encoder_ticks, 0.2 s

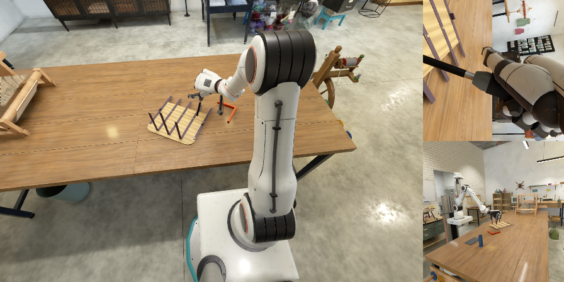R joints 1 30 112 -43 -39 -5, 772 89 140, 69 -13 -71, 38 90 20, 0, tips 92 136 113, 31 50 90, 8 53 78, -17 56 71, -41 64 74. Torso joints 497. Base. Camera 11 149 789, 53 -6 -85, -12 -99 0
2056,2391,3318,1561,1603,1989,0,92,136,113,31,50,90,8,53,78,-17,56,71,-41,64,74,497,0,0,2048

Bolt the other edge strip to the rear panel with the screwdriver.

2011,2406,3289,1575,1590,1946,0,92,136,112,31,51,88,7,55,78,-17,57,70,-41,64,74,497,0,0,2048
